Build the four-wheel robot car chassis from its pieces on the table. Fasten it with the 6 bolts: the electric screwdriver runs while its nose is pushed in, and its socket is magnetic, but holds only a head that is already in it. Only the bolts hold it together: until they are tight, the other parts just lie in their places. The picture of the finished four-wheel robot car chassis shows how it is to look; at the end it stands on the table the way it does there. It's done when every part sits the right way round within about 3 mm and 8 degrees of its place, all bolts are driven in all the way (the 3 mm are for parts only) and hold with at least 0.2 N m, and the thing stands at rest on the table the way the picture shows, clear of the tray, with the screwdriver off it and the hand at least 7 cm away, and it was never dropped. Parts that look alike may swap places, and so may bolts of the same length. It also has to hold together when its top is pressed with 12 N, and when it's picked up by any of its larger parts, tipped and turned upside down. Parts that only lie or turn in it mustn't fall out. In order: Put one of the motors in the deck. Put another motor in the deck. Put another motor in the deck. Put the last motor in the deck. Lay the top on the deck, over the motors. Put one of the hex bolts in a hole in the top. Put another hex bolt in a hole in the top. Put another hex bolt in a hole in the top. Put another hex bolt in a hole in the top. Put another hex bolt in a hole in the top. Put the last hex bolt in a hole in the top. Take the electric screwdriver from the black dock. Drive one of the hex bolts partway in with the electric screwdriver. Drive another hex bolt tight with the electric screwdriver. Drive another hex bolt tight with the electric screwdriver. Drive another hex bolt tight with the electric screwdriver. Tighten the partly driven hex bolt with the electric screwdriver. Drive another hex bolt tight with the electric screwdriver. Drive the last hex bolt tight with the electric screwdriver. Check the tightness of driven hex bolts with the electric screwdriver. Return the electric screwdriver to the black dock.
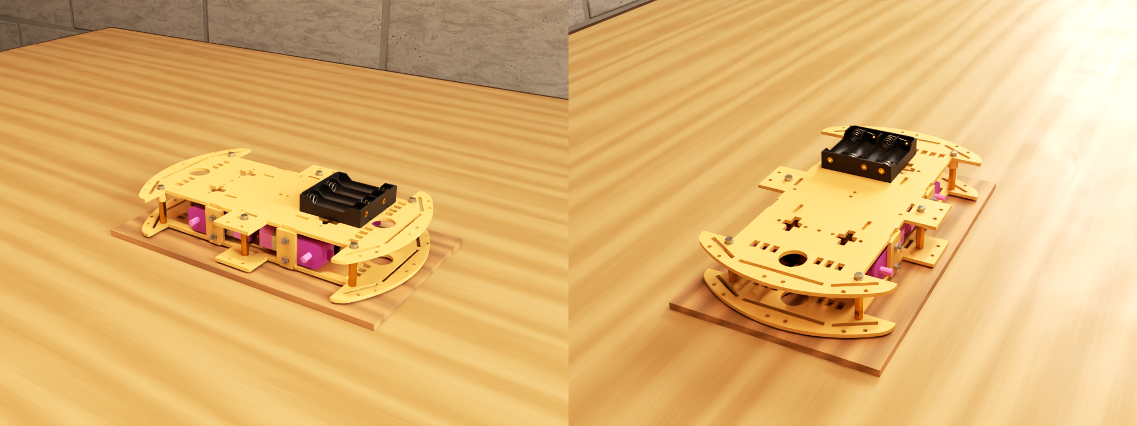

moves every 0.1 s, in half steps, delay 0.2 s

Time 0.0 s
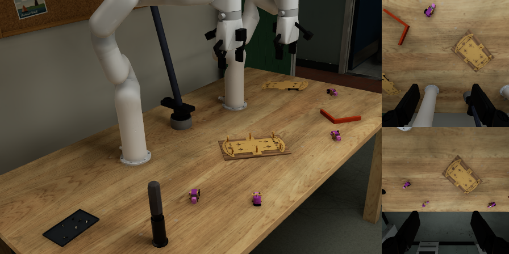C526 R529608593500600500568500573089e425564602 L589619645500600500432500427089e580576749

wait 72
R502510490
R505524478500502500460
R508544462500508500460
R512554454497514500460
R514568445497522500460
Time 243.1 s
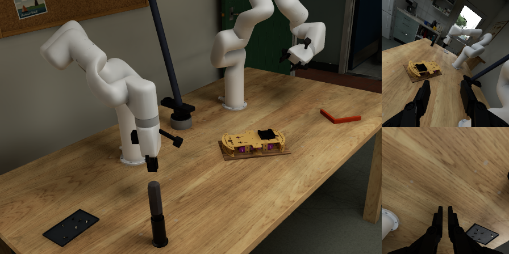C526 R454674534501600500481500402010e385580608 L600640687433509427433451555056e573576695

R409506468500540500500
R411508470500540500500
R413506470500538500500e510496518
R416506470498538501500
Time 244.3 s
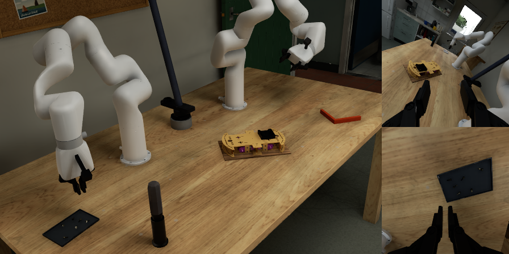C526 R397679514500600500417500444010e389577611 L600640687433509427433451555056e573576695

R470526488500502500500
R486528496
R497526500
R497520500498500501500
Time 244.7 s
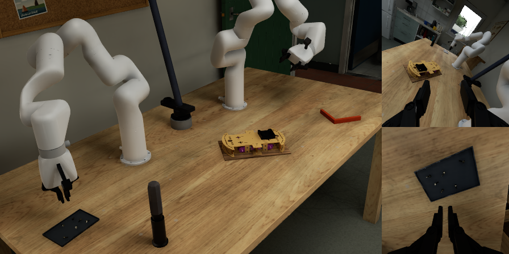C526 R389684511501600501416501446010e387578607 L600640687433509427433451555056e573576695

R500516500
R499510498
R500506500
hold
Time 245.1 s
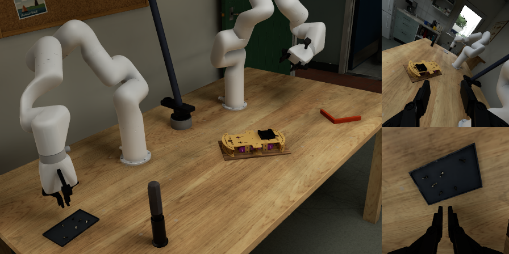C526 R389688511500600500415500447010e386579605 L600640687433509427433451555056e573576695

hold
hold
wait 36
R505492496500492500500
R512486493500482500500
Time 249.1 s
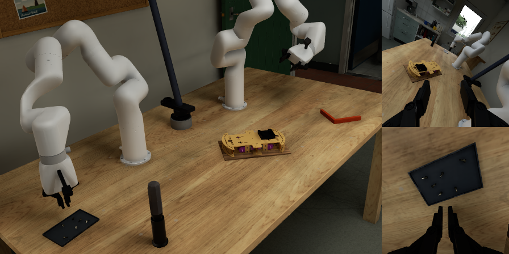C526 R389688511500600500416500446010e386579605 L600640687433509427433451555056e572576695

R515486490498472501500
R513494494500464500500
R512500495500462500500
R512500493500462500500
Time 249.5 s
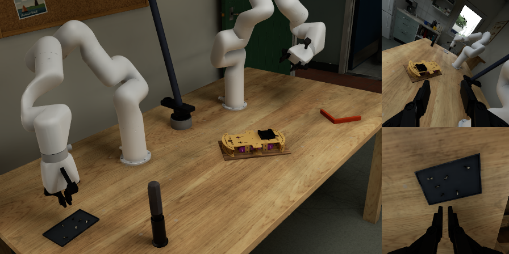C526 R391686510500600500425499434010e386579605 L600640687433509427433451555056e572576695

R513500494501460502500
R512498493501460502500
R511498494498460501500
R509498492498462501500
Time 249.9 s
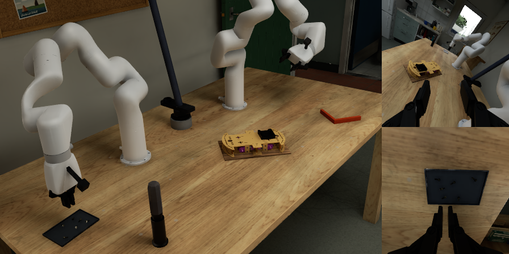C526 R393686509499600500447500415010e383581605 L600640687433509427433451555056e573576695

R512500495500462500500e483516498
R512498493500460500500
R511498494500462500500
R512498493500462500500
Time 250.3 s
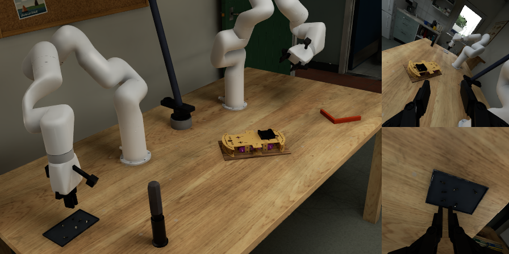C526 R396686507499600499473499404010e380584605 L600640687433509427433451555056e573576695

R511500494501460502500
R511500494500460503500
R513500494498460501500
R509502495500462500500
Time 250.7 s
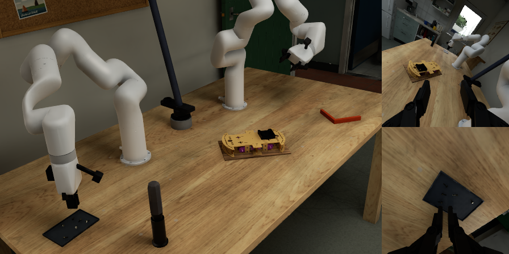C526 R398685506499600499502499400010e378586604 L600640687433509427433451555056e573576695

R511502494501462502500
R512502495501462502500
R512504495500460500500
R509504495500462500500
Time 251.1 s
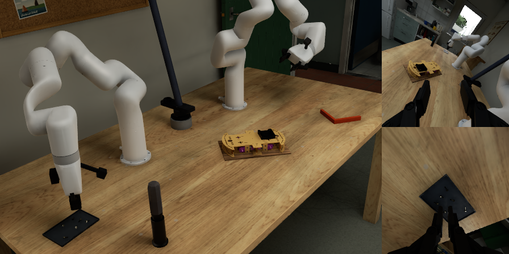C526 R401686504498600499533499406010e375589602 L600640687433509427433451555056e573576695

R509506495501460502500
R509508495500462503500e488518492
R507516496500466500500
R506522498500470500500
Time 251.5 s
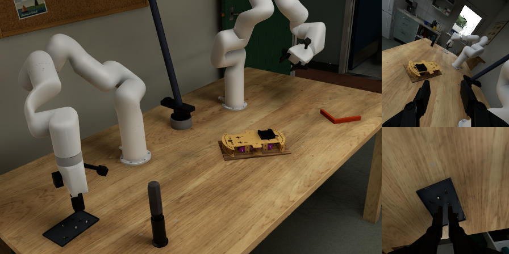C526 R402687504498600499556500417010e374591601 L600640687433509427433451555056e573576695

R503524497500480500500
R503522500
R500518503
R501514502
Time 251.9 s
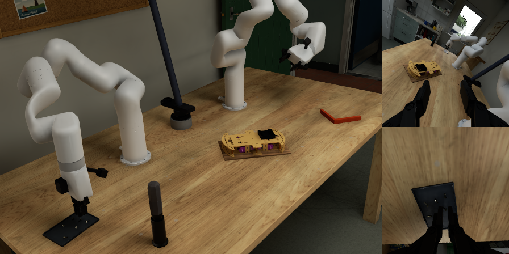C526 R403691503498600498570500429010e371595599 L600640687433509427433451555056e573576695

R502508499
hold
hold
hold
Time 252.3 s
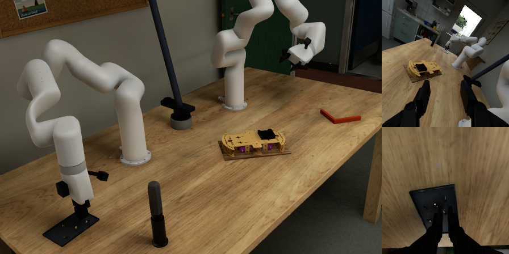C526 R404693503498600498570500428010e371596598 L600640687433509427433451555056e572576695

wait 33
R499496498500498500500
R496486495500490500500
R492478491500482500500
R491480486500474500500
R490486485500468500500
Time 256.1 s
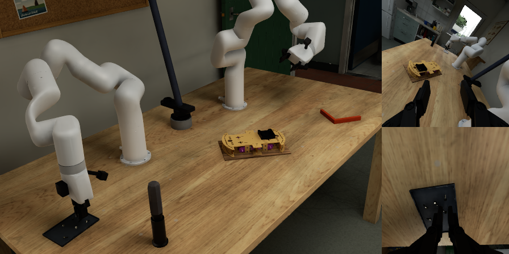C526 R403692503498600498572500430010e371595598 L600640687433509427433451555056e572576695

R489488483500466500500
R489488486500466500500
R489488483500464500500
R489494483500464500500
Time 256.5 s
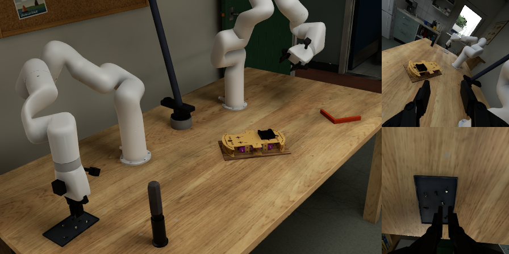C526 R401688499499600498587500450010e370597598 L600640687433509427433451555056e573576695

R490502485501466502500
R491510489501470502500
R496518493500476500500
R499524498500486500500
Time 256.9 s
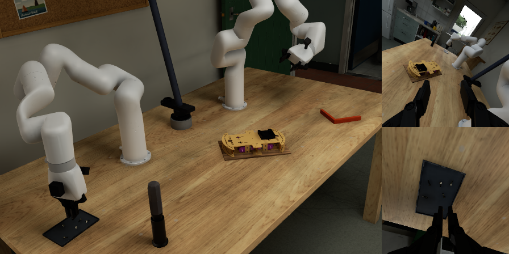C526 R399688496499600498597500474010e368600596 L600640687433509427433451555056e573576695

R500524500500494500500
R500518500
R498514501
R500508500
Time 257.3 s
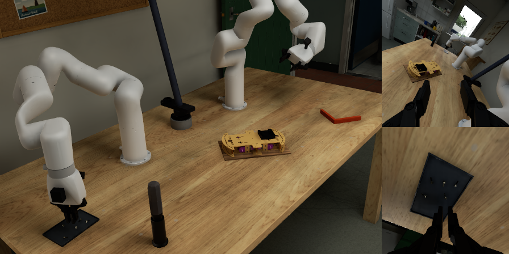C526 R398692496500600498599500483010e367602594 L600640687433509427433451555056e572576695

hold
R500502500
hold
hold
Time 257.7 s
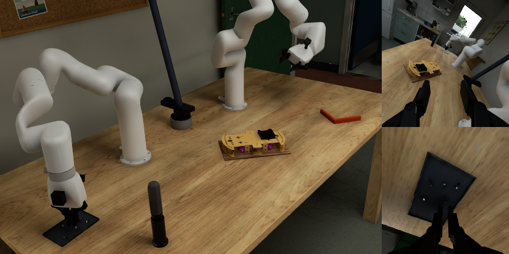C526 R398694496500600498599500483010e367603594 L600640687433509427433451555056e572576695

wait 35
R501492504496502501500
R502480509493508504500
R500470516488514505500
R501470523482520507500e509480555
R497478531478526508500
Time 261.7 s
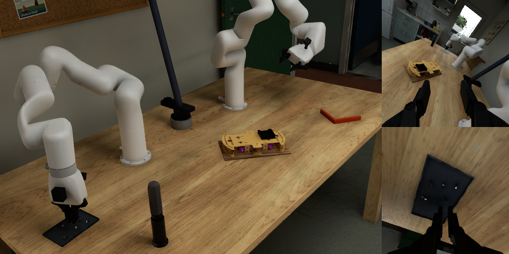C526 R399690497497600493598501478010e368600599 L600640687433509427433451555056e572576695

R503488532477526506500
R497502525481522505500
R500518513488512502500
R500524503493506501500
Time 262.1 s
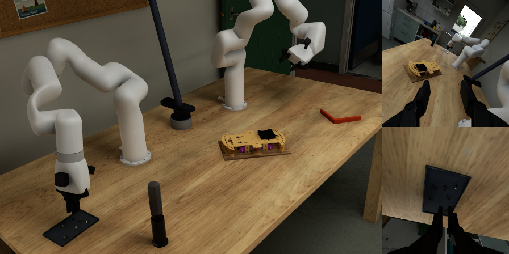C526 R398687503491598480592501462010e370597609 L600640687433509427433451555056e572576695

R498524501
R502516499
R498512501
R500508500
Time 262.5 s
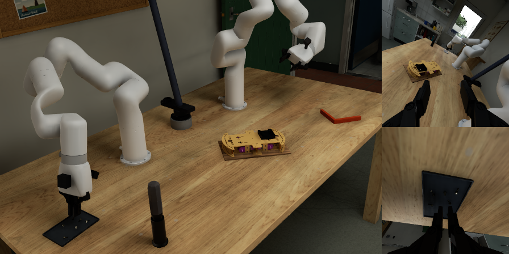C526 R398692504489597476591500458010e370597611 L600640687433509427433451555056e573576695

hold
hold
hold
hold
